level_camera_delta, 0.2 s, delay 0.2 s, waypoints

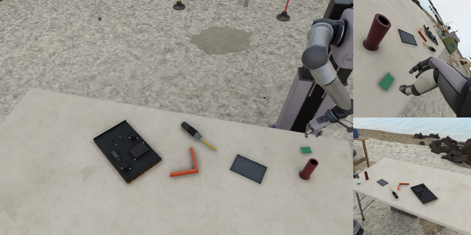R 611 1022 766, 0 100 0, -100 0 -7, 24, tips 13 12 105, 13 61 105, 6 37 61, -8 34 55. Base. Camera 1125, -1 76 65, 100 1 0

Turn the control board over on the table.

R500500500500501500505t500498500i500507501m500500501r500500500 B500501500
